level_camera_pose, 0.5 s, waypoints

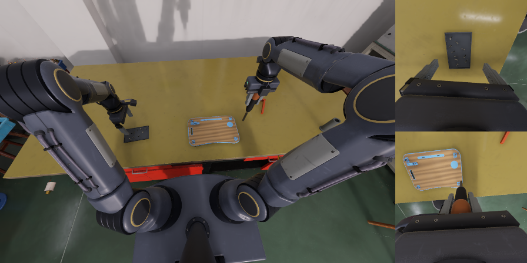R 245 440 416, 0 100 0, 100 0 9, 34. L -373 589 400, 0 100 0, 9 -1 -100, 110. Base. Camera 718, 0 86 51, 100 0 0
R561610354500600500600500509034 L407647350500600500509499400110 B500500500

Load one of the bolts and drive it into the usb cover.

R532610353500600500600500509024
